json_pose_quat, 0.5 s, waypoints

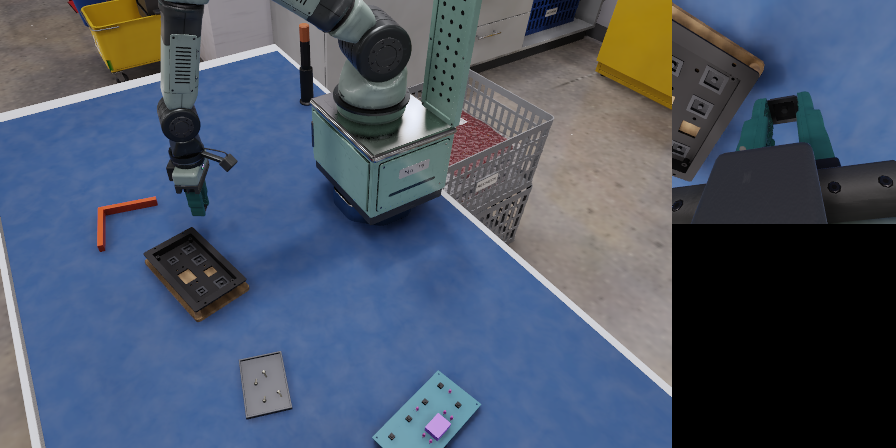R 391 -101 837, 0 0 -100, -54 -84 0, 25. Camera 574 795 1602, -37 -62 -69, -86 51 0
{"arm": {"position": [0.391, -0.101, 0.837], "rotation": [0.002, 0.959, -0.284, 0.000], "gripper": 0.025}}

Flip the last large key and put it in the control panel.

{"arm": {"position": [0.422, 0.003, 0.829], "rotation": [0.000, 1.000, 0.017, -0.002], "gripper": 0.020}}
